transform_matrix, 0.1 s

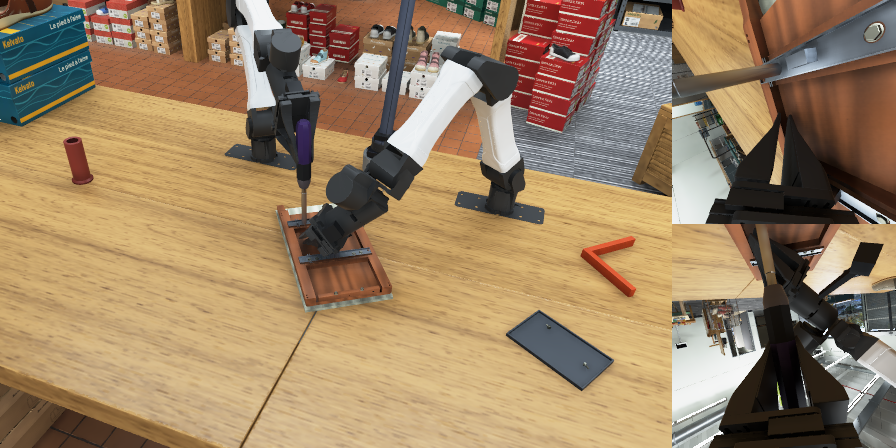R 321 -81 182, 69 59 -41, -65 76 0, 27. L 376 -54 33, 19 -73 -66, 7 68 -73, 10. Camera 1211 289 725, -77 -26 -59, -34 94 3
right matrix: -0.312 -0.652 0.691 0.321 -0.269 0.758 0.594 -0.081 -0.911 -0.001 -0.412 0.182; gripper: 0.027
left matrix: -0.979 0.071 0.192 0.376 -0.093 0.679 -0.728 -0.054 -0.182 -0.731 -0.658 0.033; gripper: 0.010

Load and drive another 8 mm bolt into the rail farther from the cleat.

right matrix: -0.304 -0.648 0.698 0.324 -0.256 0.762 0.595 -0.080 -0.918 0.002 -0.398 0.190; gripper: 0.017
left matrix: -0.979 0.068 0.192 0.376 -0.096 0.679 -0.728 -0.054 -0.180 -0.731 -0.658 0.033
